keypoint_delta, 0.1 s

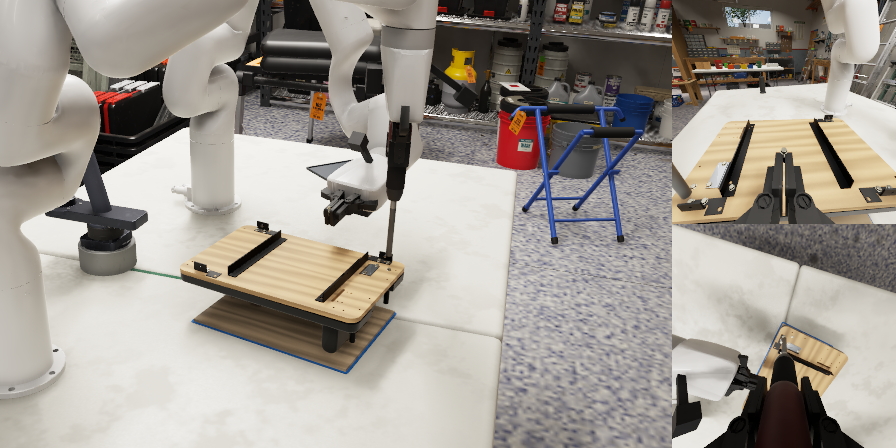R 110 316 1014, 0 100 0, 0 0 -100, 33. L 24 455 1081, -49 18 -85, -87 0 50, 2. Camera 610, 2 40 91, 100 -5 0

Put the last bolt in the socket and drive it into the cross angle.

R493490501501500466501500533 L500500500504500497496500502
